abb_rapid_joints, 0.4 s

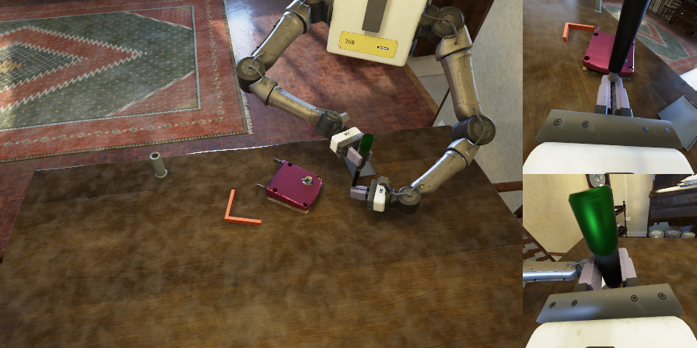R joints 71 22 -97 101 -36 -33 -71, 562 98 290, 63 77 0, 77 -63 0, 29. L joints 47 34 -69 69 -34 55 -102, 560 107 112, 1 -98 -21, -100 -1 1, 5. Torso joints 615. Base. Camera 1345 86 1095, -59 -24 -77, -37 93 -1
T_ROB_R: MoveAbsJ [71.5,22.3,-97.1,101.3,-35.9,-32.6,-70.7], vmax, fine, tool0;
T_ROB_R: g_MoveTo 29.0;
T_ROB_L: MoveAbsJ [46.8,33.9,-68.5,68.6,-34.2,55.0,-101.9], vmax, fine, tool0;
T_ROB_L: g_MoveTo 4.6;
Set_torso [615.5];
Set_base [0.0,0.0,0.0];

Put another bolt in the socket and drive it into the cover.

T_ROB_R: MoveAbsJ [71.5,22.2,-97.0,101.3,-35.9,-32.6,-70.7], vmax, fine, tool0;
T_ROB_R: g_MoveTo 17.7;
T_ROB_L: MoveAbsJ [47.6,34.8,-68.5,70.4,-34.4,54.4,-100.4], vmax, fine, tool0;
T_ROB_L: g_MoveTo 0.0;
